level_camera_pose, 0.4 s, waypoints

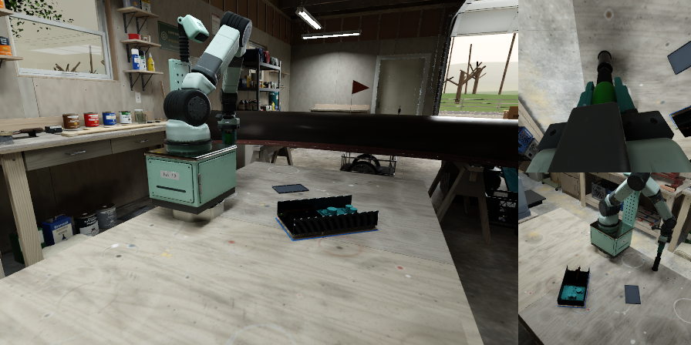R -143 224 1363, 0 100 0, 97 0 -23, 36. Camera 418, 0 26 97, 100 -1 0
R464556591500600500597500477036

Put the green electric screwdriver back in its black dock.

R464558591500600500597500477001
